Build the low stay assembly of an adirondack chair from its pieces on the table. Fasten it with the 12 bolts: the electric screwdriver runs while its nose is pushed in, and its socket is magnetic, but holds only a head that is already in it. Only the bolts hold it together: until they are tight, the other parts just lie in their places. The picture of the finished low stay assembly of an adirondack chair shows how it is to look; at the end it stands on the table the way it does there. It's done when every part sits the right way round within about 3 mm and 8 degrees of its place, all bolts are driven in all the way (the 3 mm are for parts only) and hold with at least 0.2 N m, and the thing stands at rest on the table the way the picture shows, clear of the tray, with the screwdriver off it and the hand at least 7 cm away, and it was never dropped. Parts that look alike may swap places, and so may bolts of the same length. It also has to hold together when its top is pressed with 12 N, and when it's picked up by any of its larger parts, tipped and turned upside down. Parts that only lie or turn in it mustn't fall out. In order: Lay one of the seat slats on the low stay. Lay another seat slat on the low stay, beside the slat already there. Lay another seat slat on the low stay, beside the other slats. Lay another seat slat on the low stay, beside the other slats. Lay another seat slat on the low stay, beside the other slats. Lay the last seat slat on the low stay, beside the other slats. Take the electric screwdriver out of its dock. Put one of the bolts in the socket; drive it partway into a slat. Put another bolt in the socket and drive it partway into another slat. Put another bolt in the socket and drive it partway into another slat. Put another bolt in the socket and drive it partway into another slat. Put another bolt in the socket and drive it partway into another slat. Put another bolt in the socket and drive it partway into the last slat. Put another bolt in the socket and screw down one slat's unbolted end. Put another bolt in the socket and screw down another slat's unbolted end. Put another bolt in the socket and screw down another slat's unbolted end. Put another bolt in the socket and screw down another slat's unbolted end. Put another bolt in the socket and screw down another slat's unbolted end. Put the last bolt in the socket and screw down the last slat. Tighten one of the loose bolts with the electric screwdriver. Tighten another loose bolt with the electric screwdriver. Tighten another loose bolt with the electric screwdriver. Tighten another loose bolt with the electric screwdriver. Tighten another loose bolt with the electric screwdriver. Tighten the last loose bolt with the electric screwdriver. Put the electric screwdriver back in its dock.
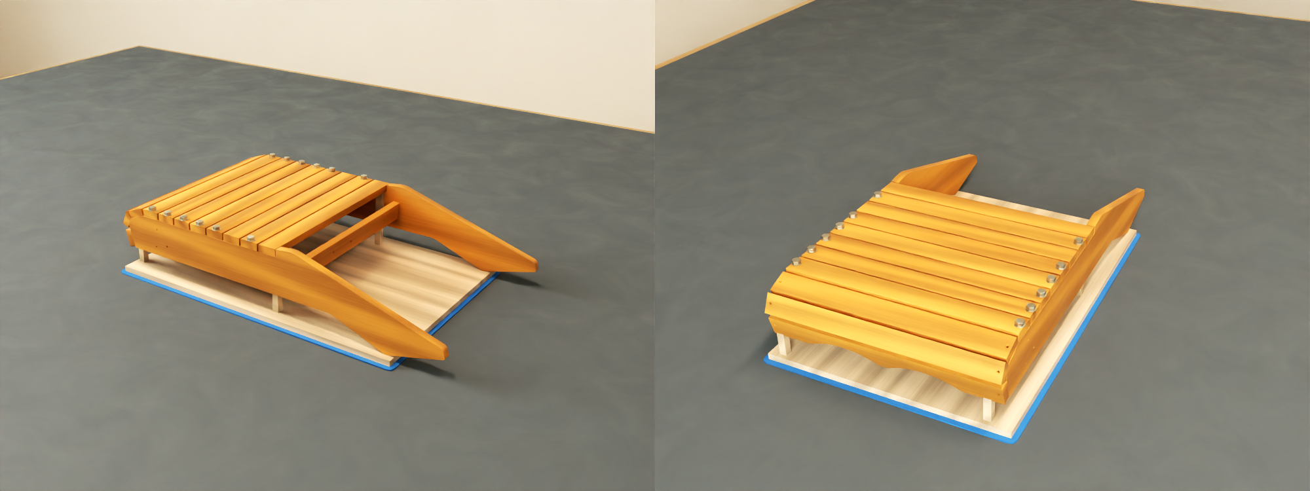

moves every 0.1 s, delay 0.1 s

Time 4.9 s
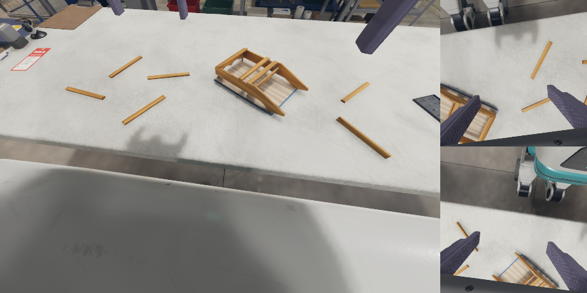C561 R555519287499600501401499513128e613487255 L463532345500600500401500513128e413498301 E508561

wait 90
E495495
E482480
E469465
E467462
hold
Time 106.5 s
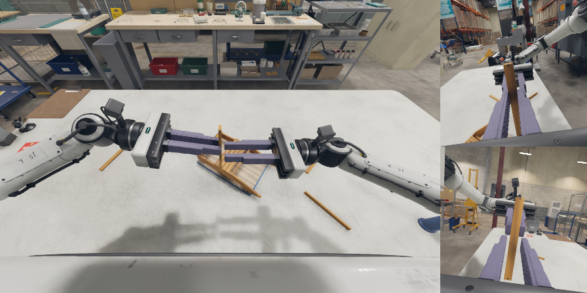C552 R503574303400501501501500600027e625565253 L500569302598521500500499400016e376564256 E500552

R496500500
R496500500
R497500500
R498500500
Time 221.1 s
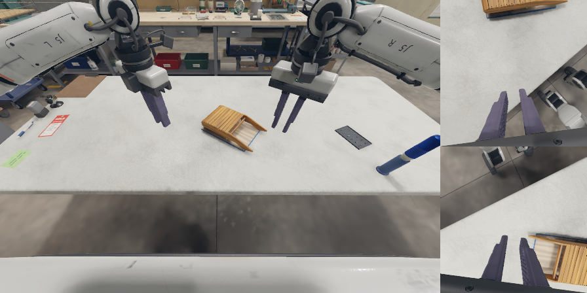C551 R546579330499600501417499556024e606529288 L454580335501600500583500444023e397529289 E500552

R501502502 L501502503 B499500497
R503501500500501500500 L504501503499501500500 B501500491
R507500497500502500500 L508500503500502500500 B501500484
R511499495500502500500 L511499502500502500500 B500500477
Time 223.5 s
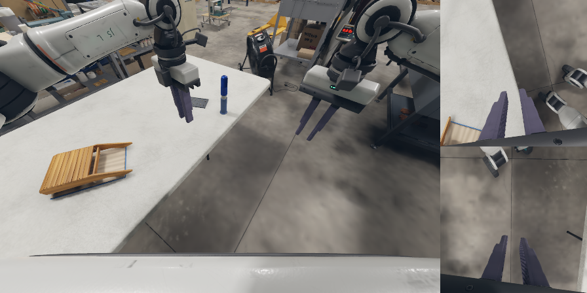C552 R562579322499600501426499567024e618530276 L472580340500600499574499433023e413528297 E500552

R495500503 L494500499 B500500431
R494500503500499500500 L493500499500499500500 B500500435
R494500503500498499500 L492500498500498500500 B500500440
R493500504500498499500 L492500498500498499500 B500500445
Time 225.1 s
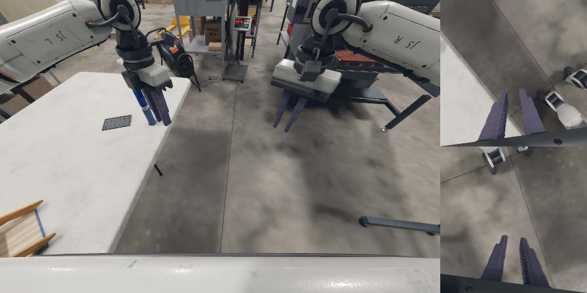C551 R546578330499600501417499556024e606527287 L455579336501600500583499444023e398528290 E500552

B537500500
L499501500 B544500500
B550500500
B555500500
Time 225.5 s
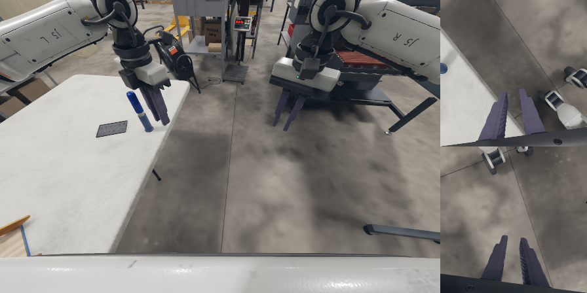C552 R546577330499600501417499556024e606527288 L454578335501600500583499444023e397528289 E500552

B559500500
B563500500
B566500501
B568500501
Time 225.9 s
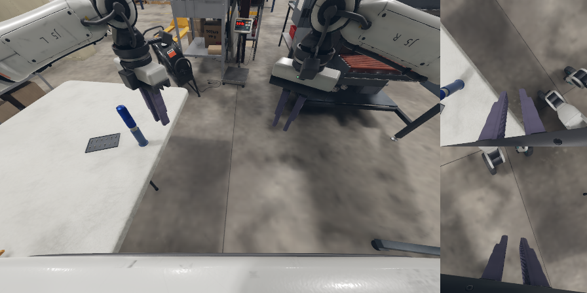C552 R546577330499600501417499556024e606527287 L454578335501600500583499444023e397528289 E500552

B569500500
B569500500
B568500500
B565500500
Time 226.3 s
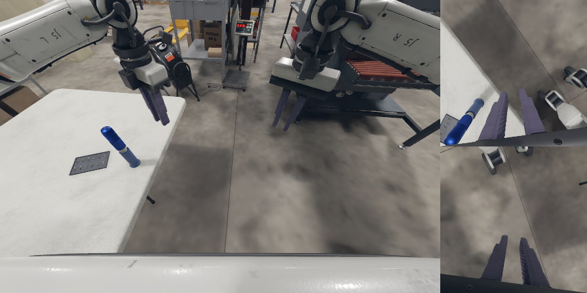C552 R546578330499600501417499556024e606527287 L454578335501600500583499444023e397528289 E500552

B562500500
B558500501
B553500501
B547500500
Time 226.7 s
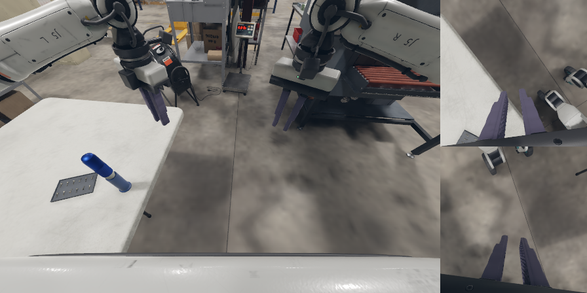C552 R546578329499600501417499556024e606527287 L454578335501600500583499444023e397528289 E500552

B541500500
B534500500
B527500500
B519500500
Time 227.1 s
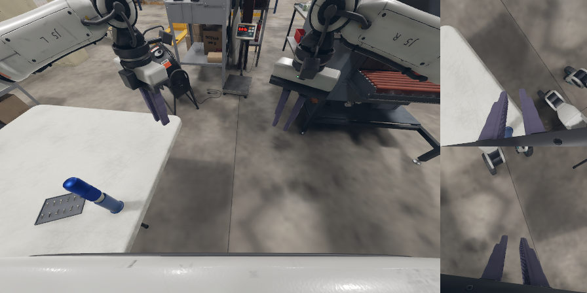C552 R546578329499600501417499556024e606527287 L454578335501600500583499444023e397528288 E500552

B510500500
B503500501
R498499499500499500500 L498499498500499500500 B502500505
R495500501500498500500 L495500498 B504500512
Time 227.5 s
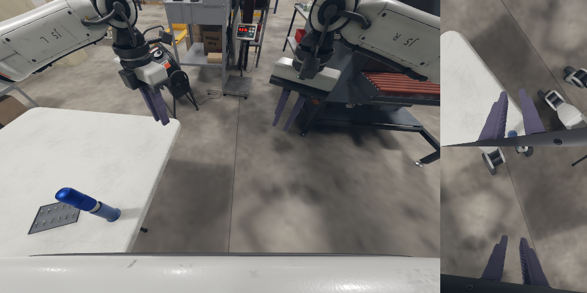C552 R546578329499600501417499556024e606527287 L454578335501600500583499444023e397528289 E500552

R490501505500498500500 L490501498500498500500 B507500520
R488501506500498500500 L487501496500497500500 B509500527
R487500504500497500500 L487500495500497500500 B512500533
R488500504500497500500 L488500494500497500500 B514501540
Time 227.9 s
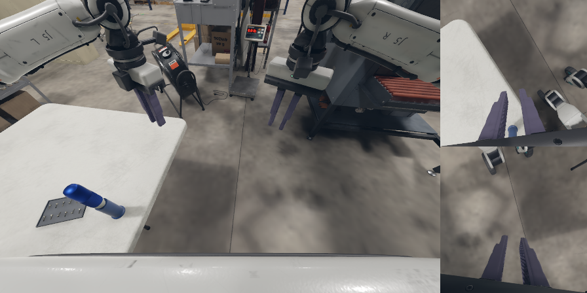C552 R542578331499600501416499554024e602527289 L451578334501600500585500447023e394528287 E500552

R488500505500497500500 L488500495500497500500e489497492 B516501546
R488500504500497500500e490499506 L487500495500497500500 B517501552
R488500503501497500500 L489500495500497500500e491499493 B519501557
R490501503500498500500e491502505 L490501495499498500500 B521501562
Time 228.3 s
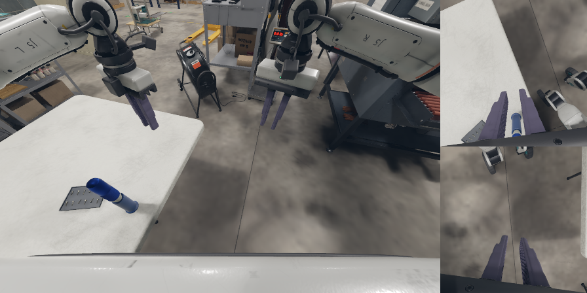C552 R537579333499600500413499549024e598528292 L445580332501600501587500451023e389530283 E500552

R490499504500498500500 L491500496500498500500 B523501566
R491501502500498500500 L491501496500498500500e493499494 B523502570
R492498502501498500500e493499503 L492498497500498500500 B524502574
R493501501501498500500 L493500495500498500500e495499495 B526502577
